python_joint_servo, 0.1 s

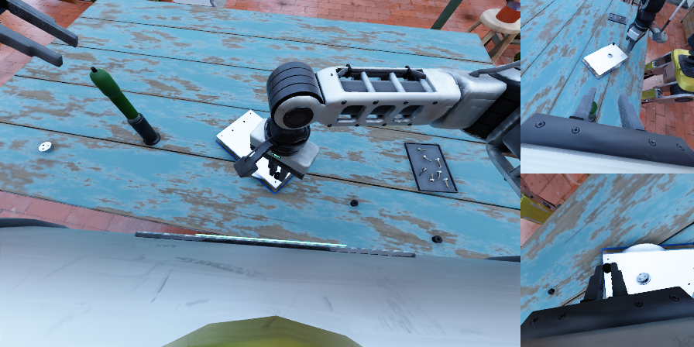R joints 71 21 -88 122 72 -95 130, 290 -22 845, 0 1 -100, 51 86 0, 14. L joints 62 81 -48 90 134 -94 105, 391 343 1040, 0 -75 -66, -100 0 0, 40. Torso joints 373. Base. Head 4 64. Camera 102 4 1224, 44 3 -90, 7 -100 0
right.servo_j([1.236, 0.366, -1.536, 2.124, 1.260, -1.655, 2.270])
right.gripper.move(0.014)
left.servo_j([1.080, 1.411, -0.839, 1.573, 2.338, -1.640, 1.837])
left.gripper.move(0.040)
torso.move(0.373)
base.move(0.000, 0.000, 0.000)
head.move(0.070, 1.118)

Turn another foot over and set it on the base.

right.servo_j([1.223, 0.362, -1.550, 2.112, 1.243, -1.648, 2.259])
right.gripper.move(0.000)
left.servo_j([1.077, 1.429, -0.848, 1.499, 2.184, -1.725, 1.746])
